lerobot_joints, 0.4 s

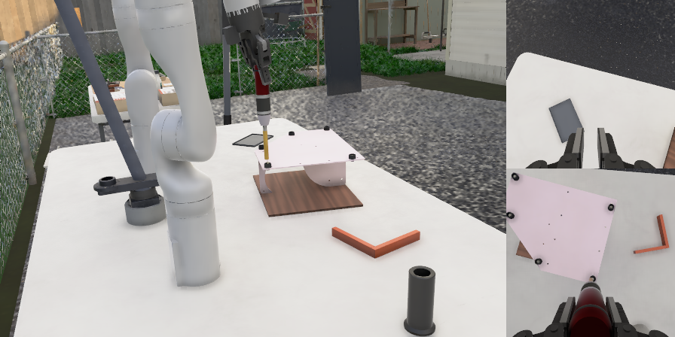R joints 45 -6 -7 106 10 73 -50, 288 -121 350, 22 -1 -98, 7 -100 2, 32. L joints 11 -2 27 100 1 57 0, 479 450 381, 40 11 -91, 27 -96 0, 14. Camera -79 -1207 510, 28 91 -32, 95 -31 -6
{"right_j1.pos": 44.9, "right_j2.pos": -6.0, "right_j3.pos": -6.7, "right_j4.pos": 105.8, "right_j5.pos": 10.0, "right_j6.pos": 72.8, "right_j7.pos": -50.0, "right_grip.pos": 37, "left_j1.pos": 11.3, "left_j2.pos": -1.5, "left_j3.pos": 27.1, "left_j4.pos": 99.7, "left_j5.pos": 0.7, "left_j6.pos": 56.8, "left_j7.pos": 0.2, "left_grip.pos": 17}

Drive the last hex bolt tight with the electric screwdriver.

{"right_j1.pos": 44.8, "right_j2.pos": -5.6, "right_j3.pos": -6.5, "right_j4.pos": 105.9, "right_j5.pos": 10.1, "right_j6.pos": 72.8, "right_j7.pos": -49.7, "right_grip.pos": 26, "left_j1.pos": 11.3, "left_j2.pos": -1.5, "left_j3.pos": 27.1, "left_j4.pos": 99.6, "left_j5.pos": 0.7, "left_j6.pos": 56.8, "left_j7.pos": 0.2, "left_grip.pos": 17}
